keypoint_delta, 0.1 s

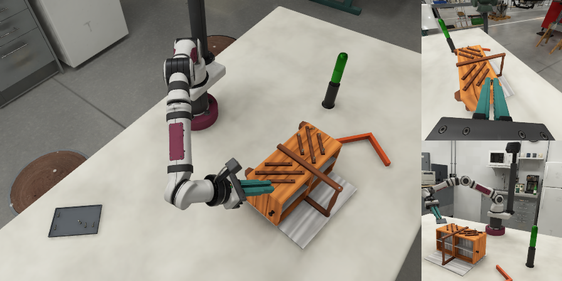R 99 711 420, 80 50 33, 33 8 -94, 6. Camera 921, -5 78 63, 100 6 0

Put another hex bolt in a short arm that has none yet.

R537519515506476512507473522
